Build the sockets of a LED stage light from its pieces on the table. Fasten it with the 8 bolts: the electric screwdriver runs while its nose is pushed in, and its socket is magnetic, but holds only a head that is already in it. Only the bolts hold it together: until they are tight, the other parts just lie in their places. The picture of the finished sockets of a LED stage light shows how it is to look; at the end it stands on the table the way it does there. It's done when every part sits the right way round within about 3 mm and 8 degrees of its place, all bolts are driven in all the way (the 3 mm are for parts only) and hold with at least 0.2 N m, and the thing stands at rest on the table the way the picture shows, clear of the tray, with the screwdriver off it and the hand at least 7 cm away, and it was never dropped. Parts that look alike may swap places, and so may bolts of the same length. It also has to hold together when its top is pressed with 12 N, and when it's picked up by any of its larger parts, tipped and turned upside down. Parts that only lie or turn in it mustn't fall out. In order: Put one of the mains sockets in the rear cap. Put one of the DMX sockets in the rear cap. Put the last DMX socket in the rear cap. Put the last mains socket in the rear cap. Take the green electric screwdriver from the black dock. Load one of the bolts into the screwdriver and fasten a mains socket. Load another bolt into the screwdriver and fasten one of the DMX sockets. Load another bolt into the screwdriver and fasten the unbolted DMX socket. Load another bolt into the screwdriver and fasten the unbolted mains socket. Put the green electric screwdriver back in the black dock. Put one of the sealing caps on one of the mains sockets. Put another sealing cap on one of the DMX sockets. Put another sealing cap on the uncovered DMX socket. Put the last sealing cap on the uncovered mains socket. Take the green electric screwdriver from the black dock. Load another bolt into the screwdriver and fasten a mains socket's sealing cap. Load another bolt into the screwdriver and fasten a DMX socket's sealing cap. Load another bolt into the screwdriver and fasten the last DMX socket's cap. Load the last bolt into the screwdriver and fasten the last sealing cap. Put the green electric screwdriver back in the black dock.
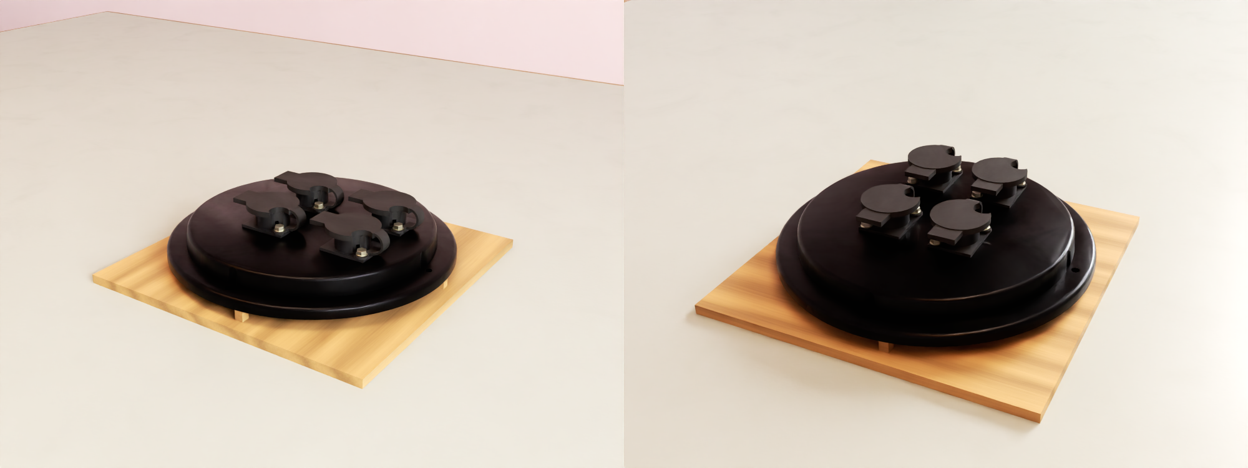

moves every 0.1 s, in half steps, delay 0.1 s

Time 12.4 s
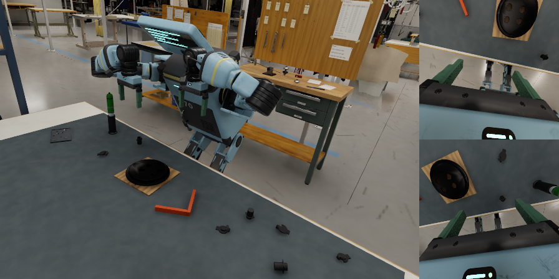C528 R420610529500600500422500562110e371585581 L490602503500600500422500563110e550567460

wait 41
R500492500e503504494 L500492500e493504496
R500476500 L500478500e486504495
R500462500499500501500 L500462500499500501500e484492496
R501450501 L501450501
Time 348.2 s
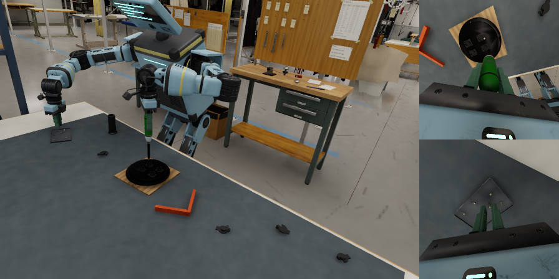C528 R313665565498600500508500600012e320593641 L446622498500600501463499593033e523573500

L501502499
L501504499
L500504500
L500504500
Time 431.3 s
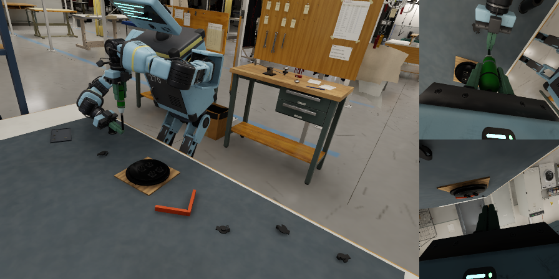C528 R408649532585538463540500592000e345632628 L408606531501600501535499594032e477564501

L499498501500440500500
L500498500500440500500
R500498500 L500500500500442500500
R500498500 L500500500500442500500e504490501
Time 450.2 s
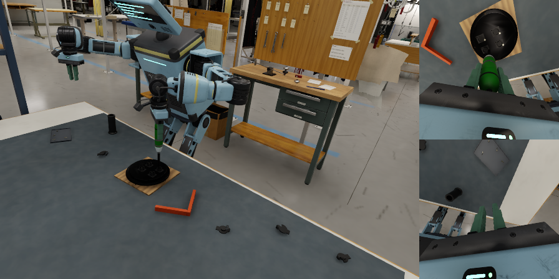C528 R332607587501600500401501515016e316575659 L458628489500600500463500593033e533577504

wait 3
L500502500500496500500
L500498503500494500500
L501496501500494500500
L500494500
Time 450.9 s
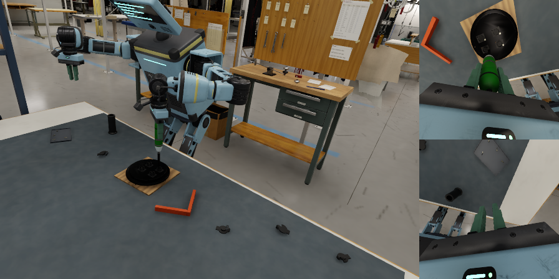C528 R332607587501600500401501515016e316575659 L458627490500600500460500592033e534576504

L501492499503496500500
L501488499
L501490501500498500500
hold
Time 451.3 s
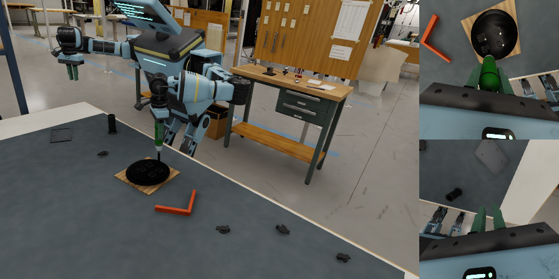C528 R332607587501600500401501515016e316575659 L458626489500600501458499591033e534576504

hold
hold
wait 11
L500494500
L499484501
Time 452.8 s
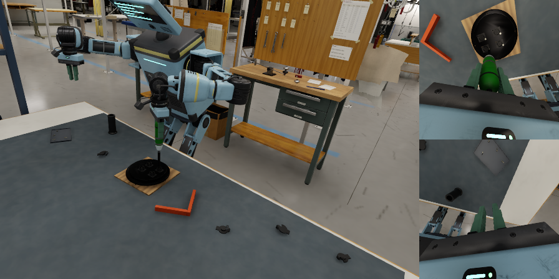C528 R332607587501600500401501515016e316575659 L458626489500600501458499591033e534576504

L496472504
L489464512
L478460524
L466458540e470480489
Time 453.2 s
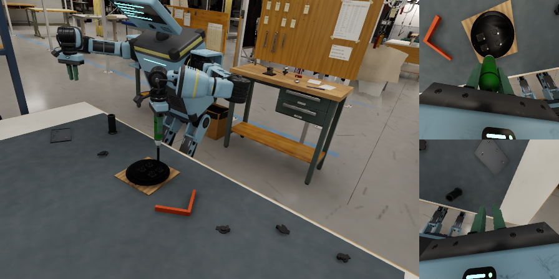C528 R332607587501600500401501515016e316575659 L456619492500600501457499591033e531574503

L454462553500502500500
L443470565
L437478572
L434482575500502500500e426482484
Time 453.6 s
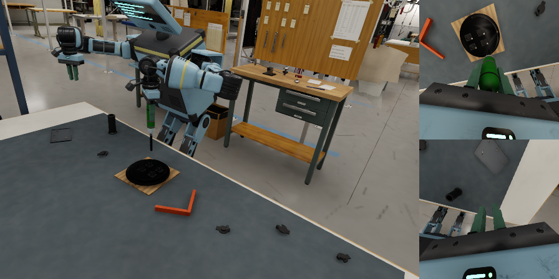C528 R332607587501600500401501515016e316575659 L444612506501600501458500591033e519571499

L431484575
L431486575
L433488577e412482495
L434486575501502501500
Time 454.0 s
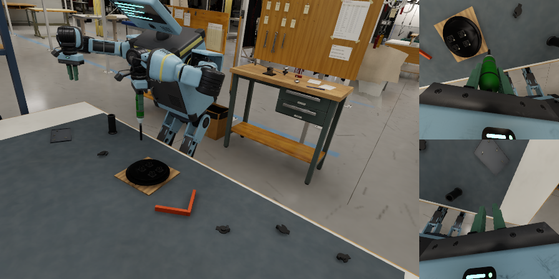C528 R332607587501600500401501515016e316575659 L429609522501600500459500591033e500567497

L435486574
L434488572500502500500
L433490574e406480520
L438488576
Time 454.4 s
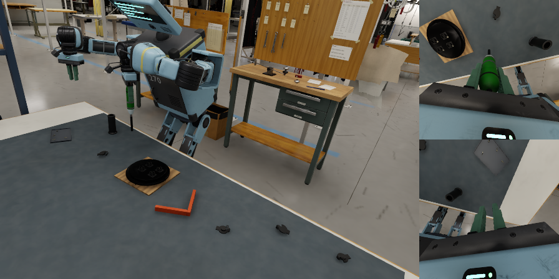C528 R332607587501600500401501515016e316575659 L414607539501600500460500592033e479563500

L441484576501502501500
L438482574
L435484571500502500500
L434488572e420480549
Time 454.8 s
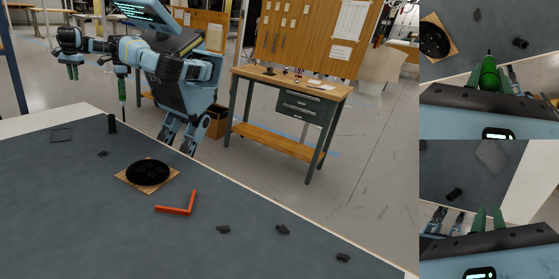C528 R332607587501600500401501515016e316575659 L400604555501600500461500592033e460559508

L435488574
L435488574500502503500
L439492569
L445494561
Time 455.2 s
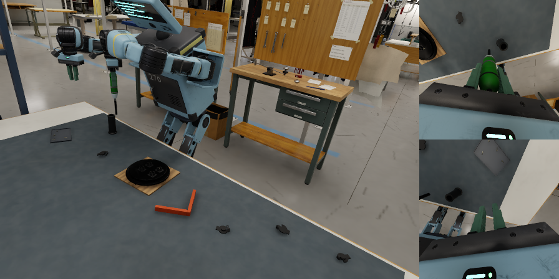C528 R332607587501600500401501515016e316575660 L386602571501600500462500593033e444556521

L456500552500502500500
L468508535
L478512521e483500522
Re499506499 L490512508
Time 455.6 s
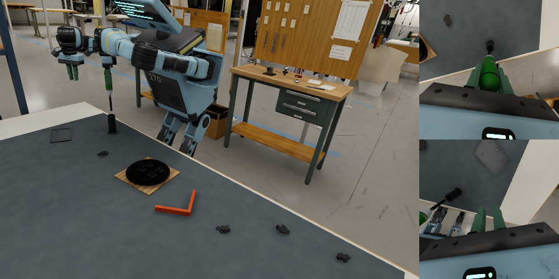C528 R332607587501600500401501515016e317574660 L378604580501600500463500593033e436557529

L497506500e499500501
Re497508497 L501504499
Le503488500
hold
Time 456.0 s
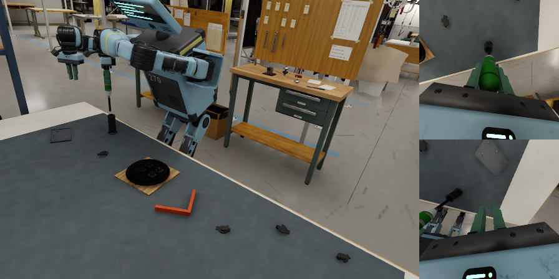C528 R332608587501600500401501515016e316576659 L378606580501600501463500593033e435558529

hold
hold
hold
hold
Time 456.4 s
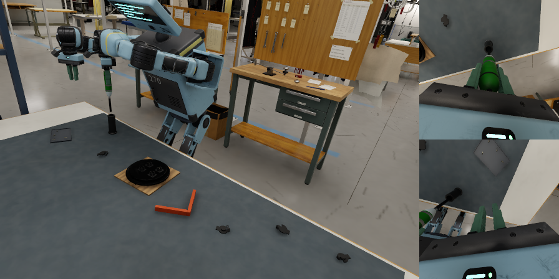C528 R332607587501600500401501515016e316575659 L378605580501600500463500593033e436557529

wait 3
L500500500
L500504500
L501510499
L501520499
L500530500
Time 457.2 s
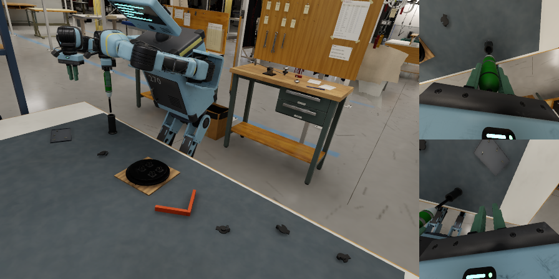C528 R332607587501600500401501515016e316575659 L378607580500600500463500593033e436559529

L501540501
L503546500
L503550497
L503552497
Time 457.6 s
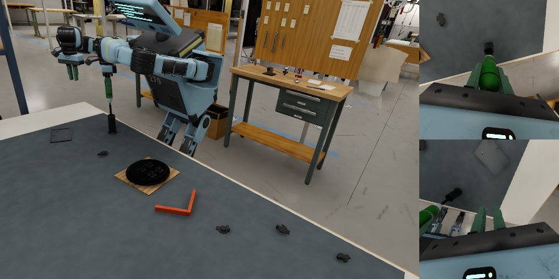C528 R332607587501600500401501515016e316575659 L378616580501600500463500593033e435564528

L500554500
L499550501e497522500
L499542501
L499532501
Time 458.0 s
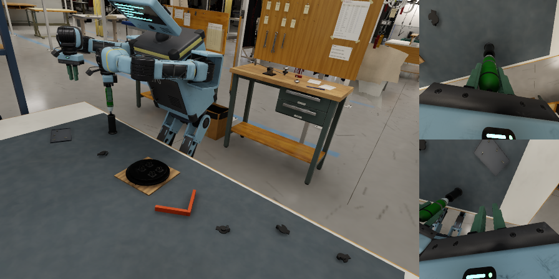C528 R332607587501600500401501515016e316575659 L378628580501600500463500593033e435570527

L501522501
L501510501
hold
hold
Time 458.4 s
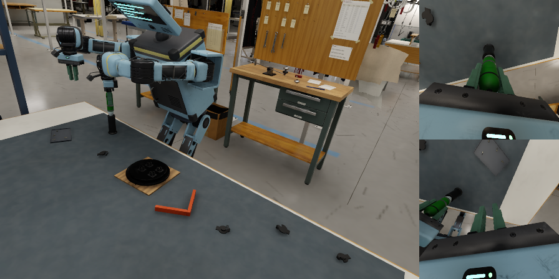C528 R332607587501600500401501515016e316575660 L379633580501600500463500593033e434572527

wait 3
L500502500
L500506500
L500510500
L500510500
